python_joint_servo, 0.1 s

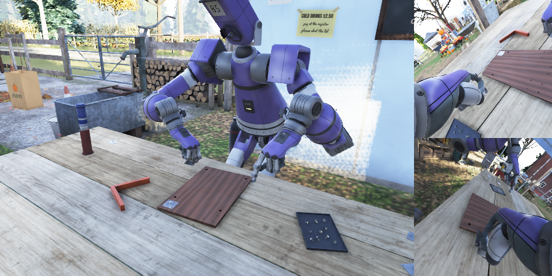R joints 77 39 -58 113 74 -68 -24, 434 -31 39, 0 0 -100, 12 99 0, 0, tips 18 39 106, 19 55 107, 7 45 63, -10 43 56. L joints 40 42 10 124 53 -92 -1, 462 300 101, -1 1 -100, -94 34 1, 0, tips 33 -78 94, 28 -110 121, 5 -40 64, -10 -38 59. Torso joints 354. Base. Camera 1187 572 498, -77 -54 -35, -57 82 0
right.servo_j([1.344, 0.686, -1.006, 1.966, 1.291, -1.188, -0.426])
right.gripper.move(0.000)
right.move_thumb(0.018, 0.039, 0.106)
right.move_index(0.019, 0.055, 0.107)
right.move_middle(0.007, 0.045, 0.063)
right.move_ring(-0.010, 0.043, 0.056)
left.servo_j([0.690, 0.726, 0.180, 2.156, 0.922, -1.603, -0.018])
left.gripper.move(0.000)
left.move_thumb(0.033, -0.078, 0.094)
left.move_index(0.028, -0.110, 0.121)
left.move_middle(0.005, -0.040, 0.064)
left.move_ring(-0.010, -0.038, 0.059)
torso.move(0.354)
base.move(0.000, 0.000, 0.000)

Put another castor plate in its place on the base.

right.servo_j([1.367, 0.573, -1.041, 1.918, 1.213, -1.199, -0.351])
right.move_thumb(0.019, 0.044, 0.103)
right.move_index(0.020, 0.049, 0.104)
right.move_ring(-0.010, 0.042, 0.056)
left.servo_j([0.689, 0.725, 0.181, 2.155, 0.923, -1.602, -0.018])
left.move_index(0.028, -0.109, 0.122)
left.move_middle(0.006, -0.041, 0.064)
